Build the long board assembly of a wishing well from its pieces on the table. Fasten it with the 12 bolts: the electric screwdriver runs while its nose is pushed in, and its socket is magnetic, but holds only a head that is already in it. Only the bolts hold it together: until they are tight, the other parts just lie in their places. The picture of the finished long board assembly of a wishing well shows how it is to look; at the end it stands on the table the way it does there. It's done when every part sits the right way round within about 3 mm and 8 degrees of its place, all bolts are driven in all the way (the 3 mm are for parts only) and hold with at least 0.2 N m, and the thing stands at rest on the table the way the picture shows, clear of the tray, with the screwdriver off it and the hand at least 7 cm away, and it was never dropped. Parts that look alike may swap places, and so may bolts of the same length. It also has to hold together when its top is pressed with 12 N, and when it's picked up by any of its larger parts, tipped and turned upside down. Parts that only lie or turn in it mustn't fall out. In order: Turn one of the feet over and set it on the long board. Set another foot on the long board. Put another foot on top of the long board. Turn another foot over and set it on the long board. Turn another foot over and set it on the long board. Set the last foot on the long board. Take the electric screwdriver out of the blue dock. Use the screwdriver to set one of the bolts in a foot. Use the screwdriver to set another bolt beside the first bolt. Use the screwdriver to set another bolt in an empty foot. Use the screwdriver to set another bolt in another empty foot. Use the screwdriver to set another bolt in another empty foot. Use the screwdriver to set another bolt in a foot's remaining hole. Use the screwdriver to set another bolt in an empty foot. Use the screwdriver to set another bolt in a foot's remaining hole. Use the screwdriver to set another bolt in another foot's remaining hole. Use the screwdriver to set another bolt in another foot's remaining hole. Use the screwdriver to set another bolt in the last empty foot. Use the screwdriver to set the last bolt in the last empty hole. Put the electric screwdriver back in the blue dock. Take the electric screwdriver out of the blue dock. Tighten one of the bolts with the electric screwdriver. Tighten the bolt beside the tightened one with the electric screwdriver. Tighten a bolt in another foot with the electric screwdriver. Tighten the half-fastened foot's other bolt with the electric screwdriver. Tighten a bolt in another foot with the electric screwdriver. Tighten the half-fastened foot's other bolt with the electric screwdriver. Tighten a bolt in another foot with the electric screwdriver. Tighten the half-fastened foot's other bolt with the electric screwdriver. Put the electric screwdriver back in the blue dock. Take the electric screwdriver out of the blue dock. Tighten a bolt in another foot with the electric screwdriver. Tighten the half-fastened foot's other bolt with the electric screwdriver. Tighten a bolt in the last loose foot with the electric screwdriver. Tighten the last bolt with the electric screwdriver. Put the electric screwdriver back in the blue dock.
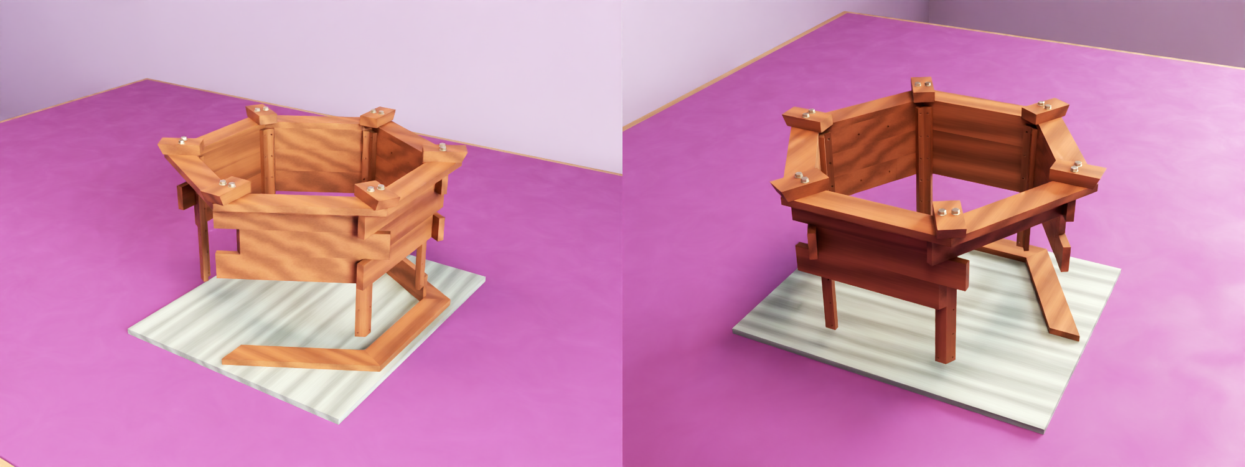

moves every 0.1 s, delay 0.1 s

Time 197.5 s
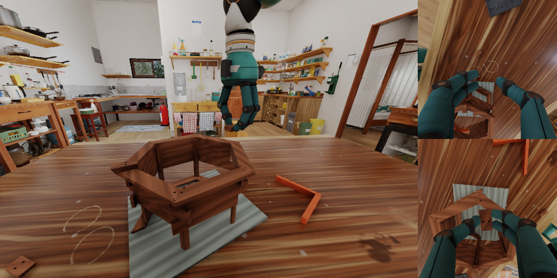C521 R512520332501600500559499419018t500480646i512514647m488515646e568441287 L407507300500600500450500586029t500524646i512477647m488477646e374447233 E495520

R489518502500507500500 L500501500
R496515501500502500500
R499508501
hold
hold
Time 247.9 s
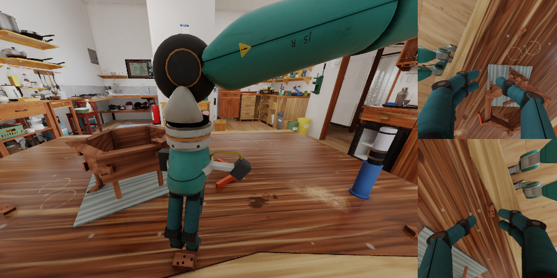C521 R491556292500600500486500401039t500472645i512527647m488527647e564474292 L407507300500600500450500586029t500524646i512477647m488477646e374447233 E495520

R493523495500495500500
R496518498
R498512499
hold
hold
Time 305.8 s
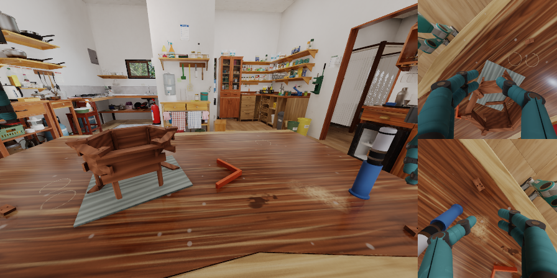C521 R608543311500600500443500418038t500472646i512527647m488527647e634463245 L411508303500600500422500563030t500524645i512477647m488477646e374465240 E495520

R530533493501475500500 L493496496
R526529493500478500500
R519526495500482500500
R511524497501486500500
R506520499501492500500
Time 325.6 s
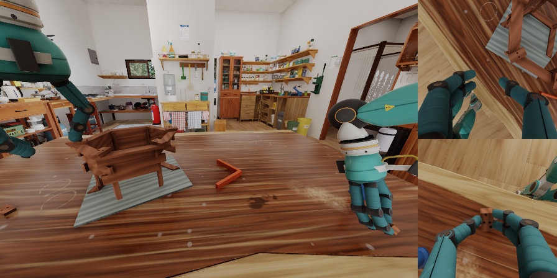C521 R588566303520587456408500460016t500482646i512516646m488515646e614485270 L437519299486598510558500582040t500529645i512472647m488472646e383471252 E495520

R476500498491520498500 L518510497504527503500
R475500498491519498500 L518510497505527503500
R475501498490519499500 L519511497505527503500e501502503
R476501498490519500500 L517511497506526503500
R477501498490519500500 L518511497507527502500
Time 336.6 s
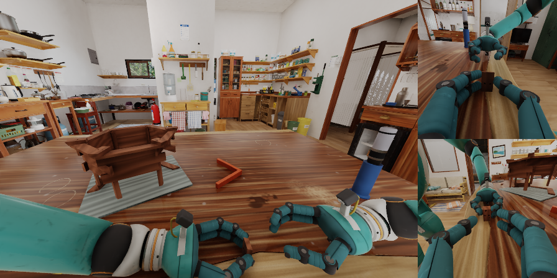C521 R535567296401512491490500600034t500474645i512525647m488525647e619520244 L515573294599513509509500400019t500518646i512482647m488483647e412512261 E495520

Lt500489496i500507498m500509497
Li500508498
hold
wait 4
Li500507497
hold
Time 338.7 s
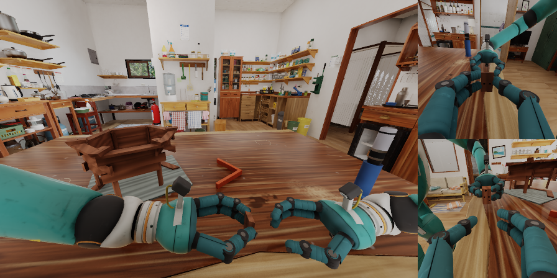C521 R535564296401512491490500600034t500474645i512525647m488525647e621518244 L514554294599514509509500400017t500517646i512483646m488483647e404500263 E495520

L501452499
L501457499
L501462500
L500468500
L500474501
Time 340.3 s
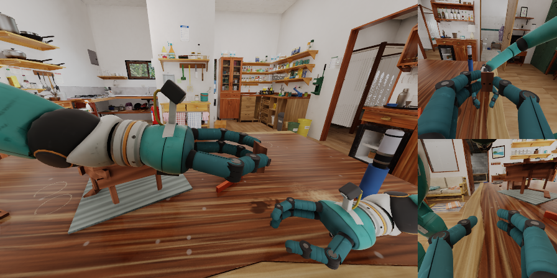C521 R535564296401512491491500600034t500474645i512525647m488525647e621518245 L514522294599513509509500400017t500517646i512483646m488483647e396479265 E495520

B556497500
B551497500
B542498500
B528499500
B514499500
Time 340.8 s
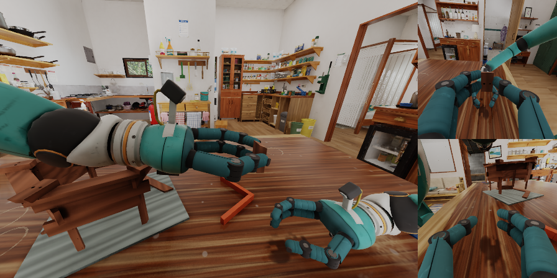C521 R535564296401512490490500600034t500474645i512525647m488525647e621517243 L514522294599513508509499400017t500517646i512483646m488483647e396479263 E495520

hold
hold
hold
R500500501
hold
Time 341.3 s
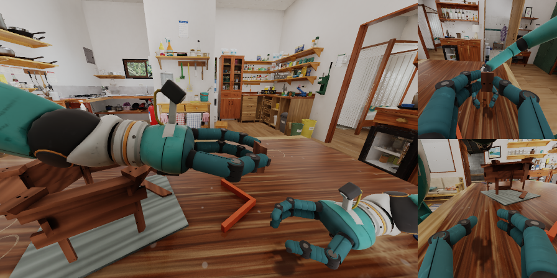C521 R535564296401512491490500600034t500474645i512525647m488525647e621518245 L514522294599513509509500400017t500517646i512483646m488483647e396479264 E495520

hold
hold
L500500500
hold
hold
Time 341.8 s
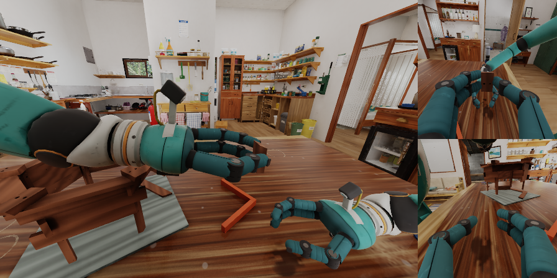C521 R535564296401512491490500600034t500474645i512525647m488525647e621518244 L514522294599513509509500400017t500517646i512483646m488483647e396479264 E495520

hold
hold
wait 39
R501494500500502500500 L496496501500499501500t500492497i500506498m500508497
R502485501500504499500 L490491503500496502500t500493497i500505498m500507497
R503480501500510498500 L483490505499491505500t500494498i500504499m500506498
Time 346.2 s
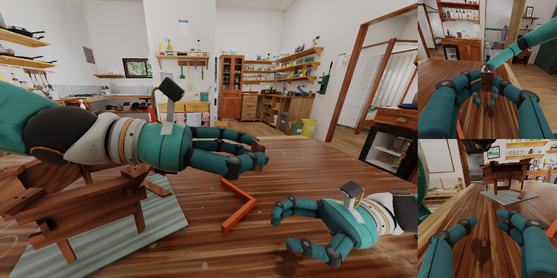C521 R536562296401512493492500600034t500474645i512525647m488525647e622517244 L513521294598514510510500401017t500517646i512483646m488483647e395478263 E495520

R504480500500517497500 L478495505498485509500
R506480500499522495500 L476497505498481512500t500494498i500503499
R508479502499523494500 L474499505497480513500m500505498e475547463
R510479505499523494500 L471500508495478513500t500495498
R513480507498524493500e517472478 L471499511494477512500
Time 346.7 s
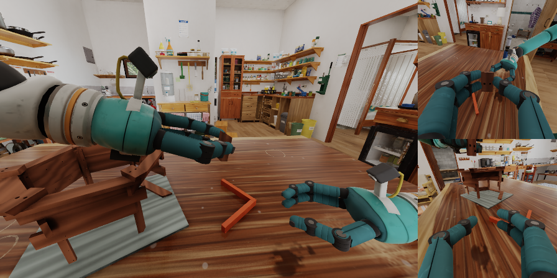C521 R539551298406521526527500596034t500474645i512525647m488525647e634506231 L501519298586534537540500408017t500517646i512482646m488483647e382490249 E495520

R515480507496525491500 L471499511493476512500e497511492
R515480507494525490500 L472498510492476512500m500505499
R515479507493524490500 L473497511491476511500
R516480508491523490500e505475498 L473500511490476510500
R517479510489522490500 L473500511489476509500
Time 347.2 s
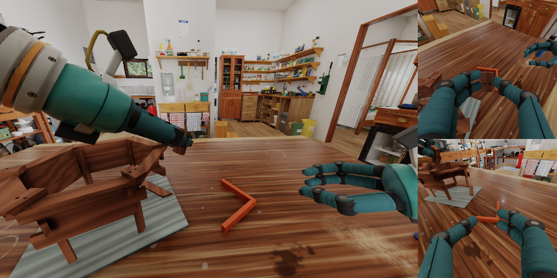C521 R547540303432540561567500575034t500474645i512525647m488525647e641490223 L484519303554557562575500434018t500517645i512483646m488483647e381495245 E495520

R516479509487521489500 L472499512488476509500
R516479510486520490500 L473499512487477508500
R517479511484520490500 L472498512487477506500
R517479510481518490500 L473498512487477505500e510482517
R516478510480516491500 L473498511486476504500
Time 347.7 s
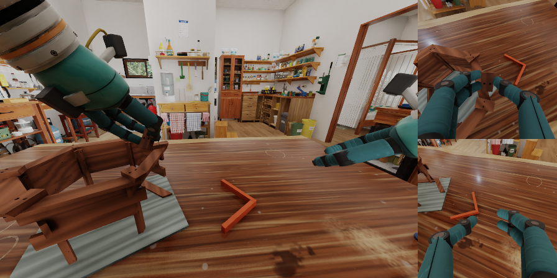C521 R557529308467568566590500544034t500474645i512525647m488525647e640475232 L468520309518577562596500472017t500517645i512483646m488483647e386489253 E495520

R515478511478515492500 L472498511486476503500
R515476511477514493500 L472498511486477501500
R514479510476512494500 L472500510485477500500
R514480510476510495500 L471500511485477499500
R514482510477508496500 L471499512486477498500
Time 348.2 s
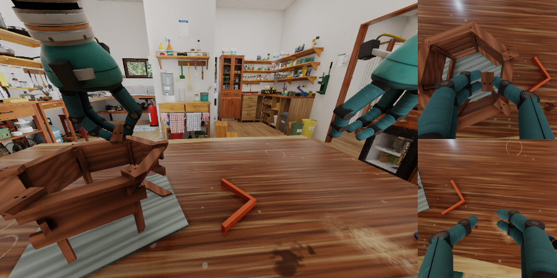C521 R566517313492593537598500520034t500474645i512525647m488525647e633471248 L452519314493591540599501516017t500517645i512483646m488483647e390482259 E495520

R513484510479506497500 L471499513487477496500e501486502
R511486508481505497500 L471499513487477495500e499482501
R510488507484504498500e484493520 L469499513488476494500
R509490506489503498500 L470501512488477493500
R509489506495502499500e495488505 L471499512489478492500e499489500
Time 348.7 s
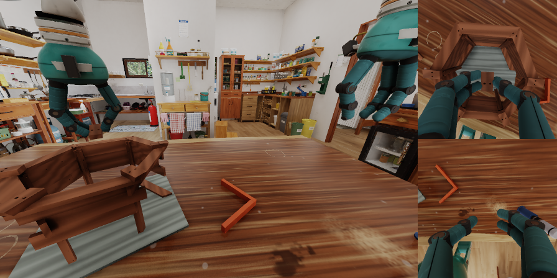C521 R572510317499600503599501510034t500474645i512525647m488525647e624470262 L435519320490599512582501557017t500517645i512483646m488483647e391477260 E495520

R507493504 L472502511490479492500
R504496502 L475503510493480492500
L480508508494483492500
R500500500 L485511506495486493500
L491514503497490496500
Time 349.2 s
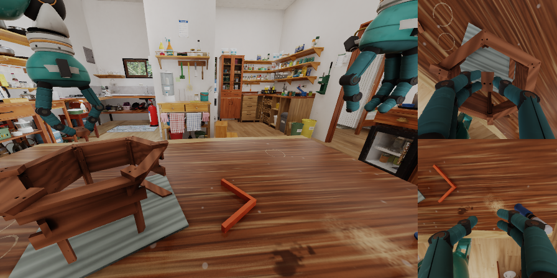C521 R575507318500600500600500509034t500474645i512525647m488525647e622467264 L422521325506600494557501582017t500517645i512483646m488483647e391475260 E495520

L495514501499495498500
L498512500
L499506500500500500500
L500502500
Lt500495499
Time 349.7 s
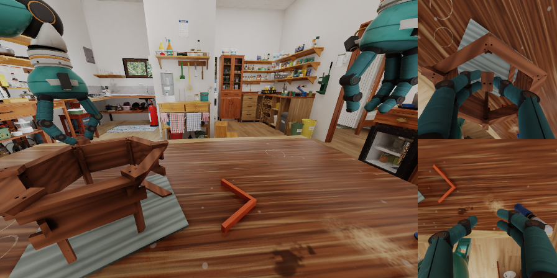C521 R575507318500600500600500509034t500474645i512525647m488525647e622467263 L420527326509599493551502586017t500517645i512483646m488483647e391478260 E495520

hold
hold
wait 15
Lt500495498
hold
hold
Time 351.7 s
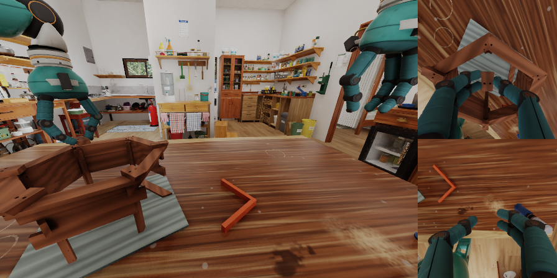C521 R575507318500600500600500509034t500474645i512525647m488525647e622467263 L421527326509599493551502586018t500518646i512483646m488483647e391478260 E495520

hold
hold
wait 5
L498501501i500502499
L494501503m500504499
L489502506500500499500
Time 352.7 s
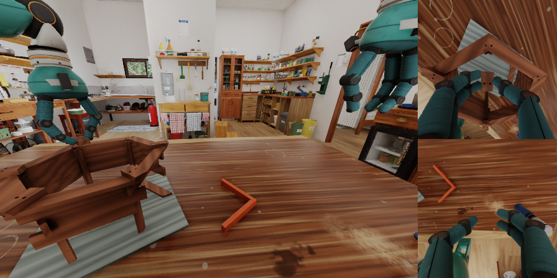C521 R575507318500600500600500509034t500474645i512525647m488525647e622467263 L420527326509599493551502586018t500517646i512482646m488483647e391478260 E495520

L484503510t500496499
L481503512501500499500i500503500
L481503512501500499500
L483502510501500499500
L486503508501500499500
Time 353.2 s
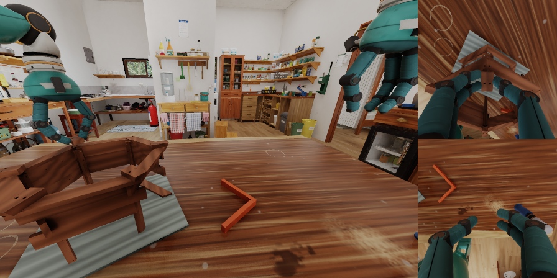C521 R575507318500600500600500509034t500474645i512525647m488525647e622467263 L411528331511599493551500586018t500518646i512482647m488483647e392478261 E495520

L490504505i500502499
L494507503
L497507502
L499505500
L499502500
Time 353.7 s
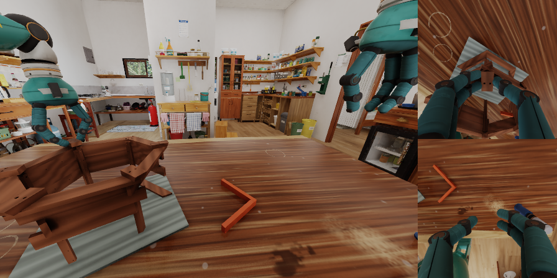C521 R575507318500600500600500509034t500474645i512525647m488525647e622467263 L407531334512599494551499586018t500518646i512482647m488483647e394478262 E495520

L500502500
L500502500
hold
Lt500498499i500501500m500502499
L500501500t500499500m500501500
Lt500501500i500499500m500499500
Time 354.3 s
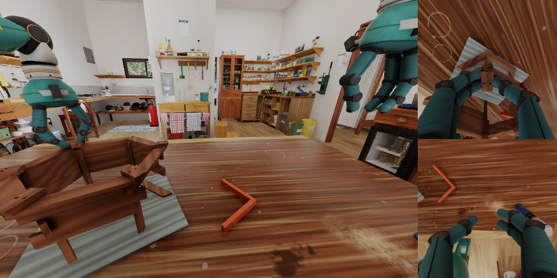C521 R575507318500600500600500509034t500474645i512525647m488525647e622467263 L407532334512599494551499586018t500518646i512482647m488483647e394479262 E495520

Lt500503500i500497500m500497500
Lt500505500i500496500m500496500
Lt500508500i500494500m500494500
Lt500508500i500497500
Lt500505500m500497499
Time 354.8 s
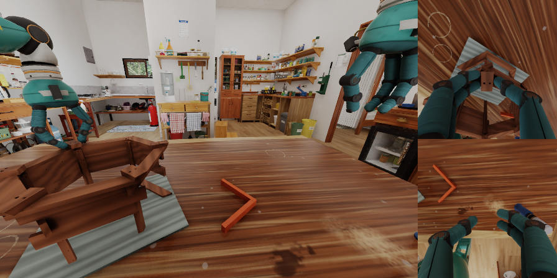C521 R575507318500600500600500509034t500474645i512525647m488525647e622467264 L407532333512599494551499586026t500521646i512478647m488479647e394479262 E495520

Lt500501500m500498499
Lt500499500
hold
Lt500499500
hold
Lm500501501
hold
Lm500501500
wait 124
L500496502501500499500
L499487506504500499500
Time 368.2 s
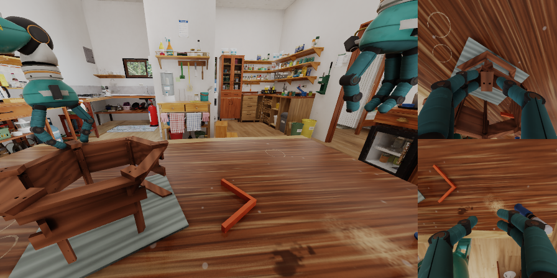C521 R575507318500600500600500509034t500474645i512525647m488525647e622467263 L407532334512599494551499586031t500525646i512476647m488477646e394479262 E495520

L498481514509498498500
L496480526517497497500
L493483535523496496500t500503500i500497500m500496500
L489487538526495495500
L487491538528495495500i500497500
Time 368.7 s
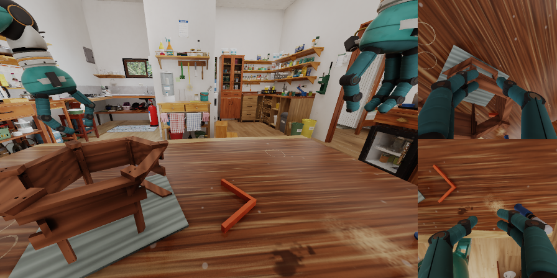C521 R575507318500600500600500509034t500474645i512525647m488525647e622467263 L405523345516597518547476585032t500525646i512476647m488476646e391476260 E495520

L486496537528495496500
L487499534528495496500
L486502530528495496500
L485501526529495496500
L484497521529495496500
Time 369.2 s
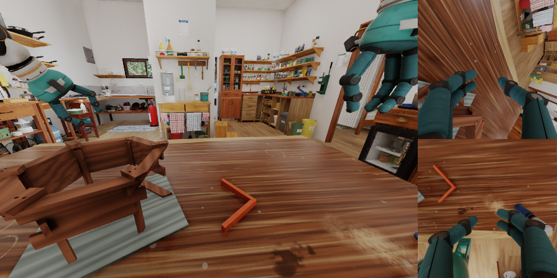C521 R575507318500600500600500509034t500474645i512525647m488525647e622467263 L398520365519574564537434565038t500528646i512473647m488473646e384485252 E495520

L483488516529495497500
L482475511528495497500
L481465506528496497500
L481460502528496497500
R500500500 L483462498526496498500
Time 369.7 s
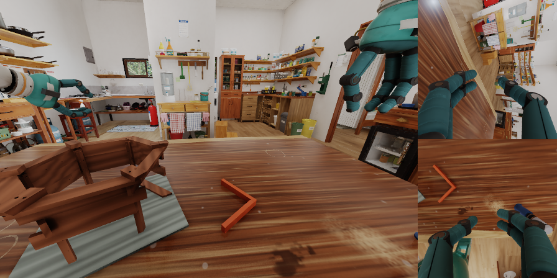C521 R575507318500600500600500509034t500474645i512525647m488525647e622467263 L388509373515530594528407525038t500528646i512473647m488473646e379495243 E495520

L487467494523497498500e497514488
L489471491519498498500e505527491
L488472489518497497500
L483470484520496493500
L478471481520495488500
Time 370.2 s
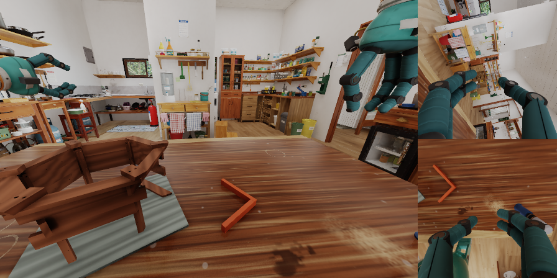C521 R575507318500600500600500509034t500474645i512525647m488525647e622467264 L380489370509490599524404488038t500528646i512473647m488473646e381507238 E495520

L471477480516493482500
L467485482512492478500
L465495485508493475500
L465505487504493473500
L463509486503492473500e477487481
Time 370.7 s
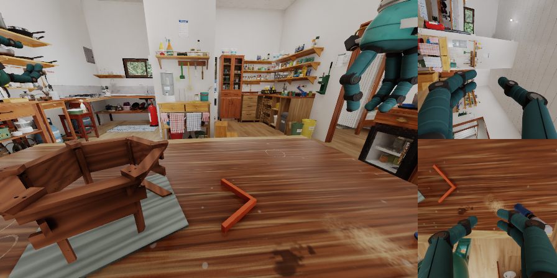C521 R575507318500600500600500509034t500474645i512525647m488525647e622467264 L364479360488465593494407464038t500528646i512473647m488473646e390522237 E495520

L463514484502491474500e480488482
L464518484501491473500
L465523484499490473500
L467525483499489474500
L469529482499489474500
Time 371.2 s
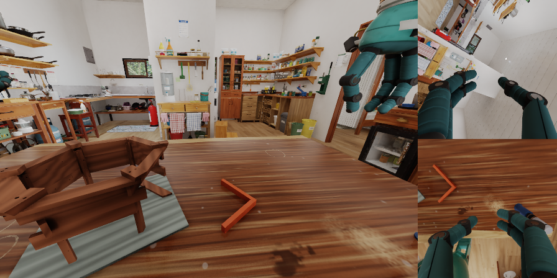C521 R575507318500600500600500509034t500474645i512525647m488525647e622467263 L343487351457475587456421456038t500528646i512473647m488473646e380516227 E495520

L472532481499489475500e500505493
L474533479499488475500
L477535478498488475500
L480536476497487475500
L484537474497487475500
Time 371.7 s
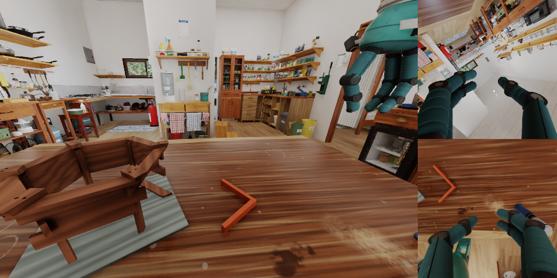C521 R575507318500600500600500509034t500474645i512525647m488525647e622467263 L328506339434503575435447446038t500528646i512473647m488473646e379518223 E495520

L488541472496487475500
L492542471495487476500
L497541471495487476500
L503541470495486476500
L508538470494487476500
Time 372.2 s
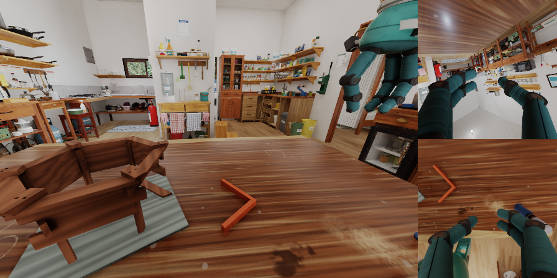C521 R575507318500600500600500509034t500474645i512525647m488525647e622467263 L322529324428541557432475432038t500528646i512473647m488473646e380521219 E495520

L512537468493487476500
L515537467493487476500
L520535468493487477500
L524531468492487477500
L527522467491487476500e508508502
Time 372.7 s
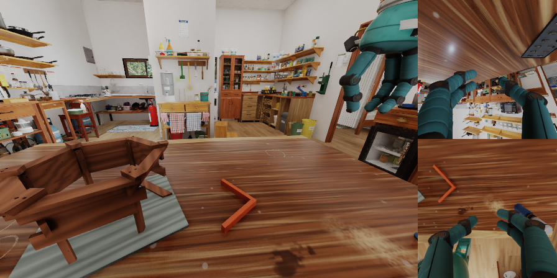C521 R575507318500600500600500509034t500474645i512525647m488525647e622467263 L330550306443575534443495418038t500528646i512473647m488473646e383526216 E495520

L531514467491487476500
L534510469491488477500
L536509471491489478500
L535508474491490479500
L532508479492491482500e504504500
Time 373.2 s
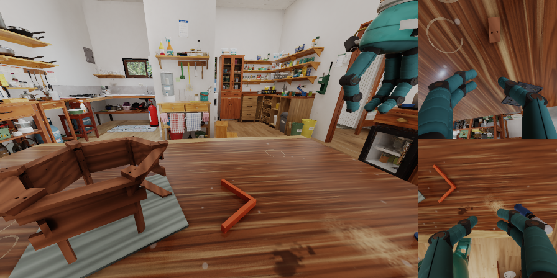C521 R575507318500600500600500509034t500474645i512525647m488525647e622467263 L348559288476596512463502407038t500528646i512473647m488473646e387530216 E495520

L527507484493493485500e498500496
L519507488495495489500e490494491
L509509494497497494500e488492489
L502510498e491493492
L500507500500500499500
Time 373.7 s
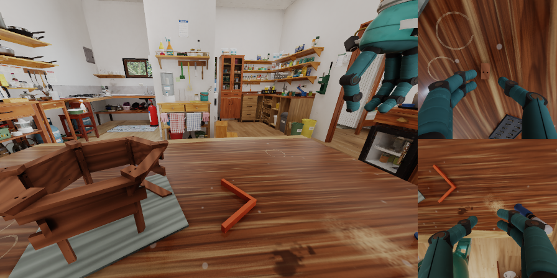C521 R575507318500600500600500509034t500474645i512525647m488525647e622467263 L361563280499600500474500404038t500528646i512473647m488473646e385530213 E495520

hold
hold
hold
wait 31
Lt500498500i500502500m500501500
L499504501
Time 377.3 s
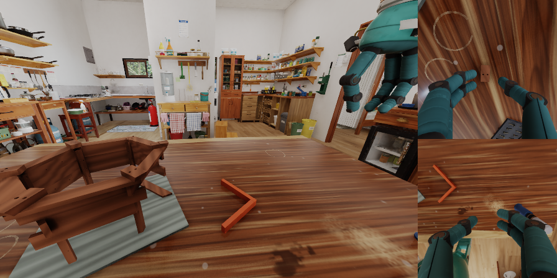C521 R575507318500600500600500509034t500474645i512525647m488525647e622467263 L361565280500600500474500404038t500528646i512473647m488473646e384529212 E495520

L499509503t500493498i500506498m500505499e497498499
L499514504t500489497i500509498m500509498e495496497
L499516503t500487496i500510497m500510497
L499514502t500503501i500498501m500499501
L500513501m500496502
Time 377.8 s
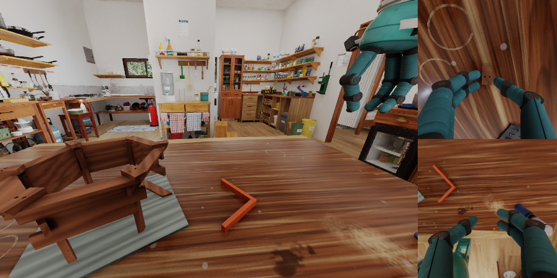C521 R575507318500600500600500509034t500474645i512525647m488525647e622467263 L361570281500600500474500404019t500517643i512481645m488480645e383528211 E495520

L499511500
L499508500
L500504500
hold
L500500500
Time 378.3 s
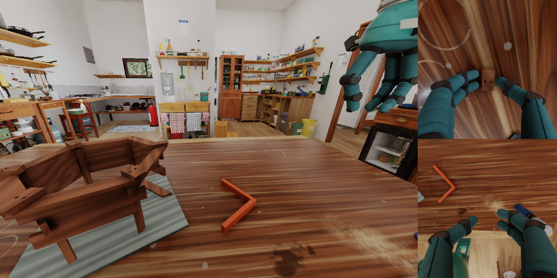C521 R575507318500600500600500509034t500474645i512525647m488525647e622467263 L361575281500600500474500404031t500524645i512477646m488477647e384529211 E495520

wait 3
L500501500
L500502500
hold
L500502499
hold
Lt500496500i500505500m500505500
hold
hold
Lt500496501i500505500m500506500
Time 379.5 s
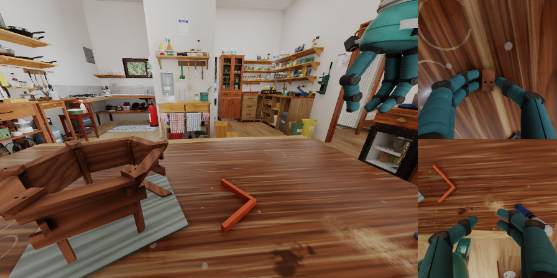C521 R575507318500600500600500509034t500474645i512525647m488525647e622467263 L361576282500600501474501404027t500522645i512479647m488478647e384529211 E495520

Lt500496500i500505500
Lt500496500i500505500
Lt500495500i500502500m500507499
Lt500499500i500500499m500507499
L499502498m500507499
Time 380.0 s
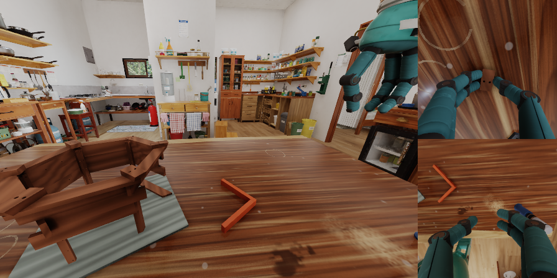C521 R575507318500600500600500509034t500474645i512525647m488525647e622467264 L361575282500600501474501404019t500518646i512483647m488480647e384529211 E495520

L500502499t500496498i500505498m500504498
Lt500490496i500509497m500507497
Lt500486494i500512496m500510496
Lt500486495i500511497m500510497
Le490490495
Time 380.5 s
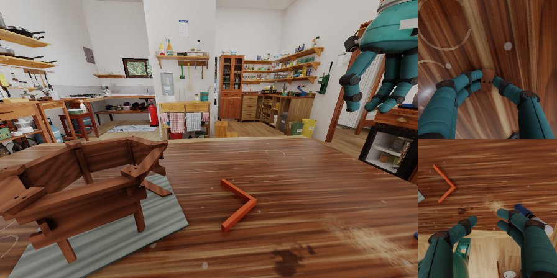C521 R575507318500600500600500509034t500474645i512525647m488525647e622467264 L361576281500600500474500404017t500517645i512484646m488482646e384529211 E495520

L500501500
hold
Li500511496
hold
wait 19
L500496500
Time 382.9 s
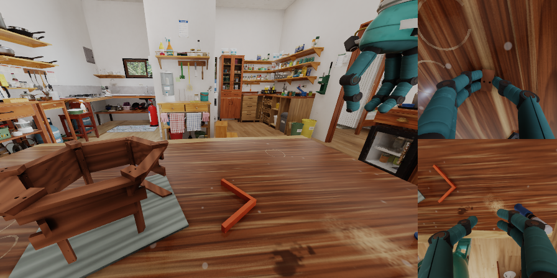C521 R575507318500600500600500509034t500474645i512525647m488525647e622467264 L361576281500600500474500404016t500517645i512484646m488482647e382527210 E495520

L500484499
L500470500e486484497
L501458500e477470496
L501451499e473460496
L500446500e474455497
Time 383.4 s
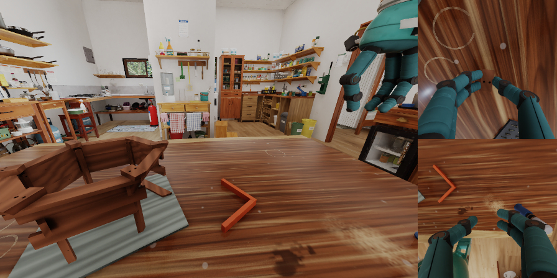C521 R575507318500600500600500509034t500474645i512525647m488525647e622467264 L361564281500600500474500404016t500516645i512484646m488482647e376520209 E495520

L500447500e477452498
L501449500e480450499
L501454500e484451498
L500460500e489456499
L498463501e493462500
